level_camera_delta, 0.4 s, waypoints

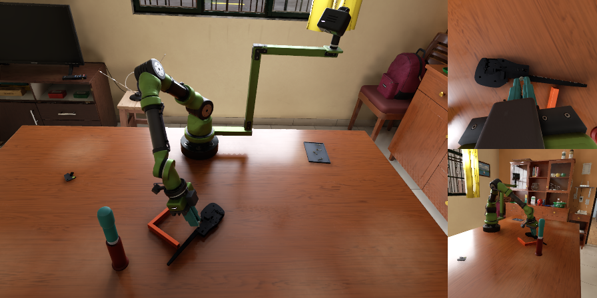R -58 743 585, 38 92 -10, -26 0 -96, 8. Camera 797, 3 61 79, 100 -5 0

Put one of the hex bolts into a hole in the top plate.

R500507500500500500492
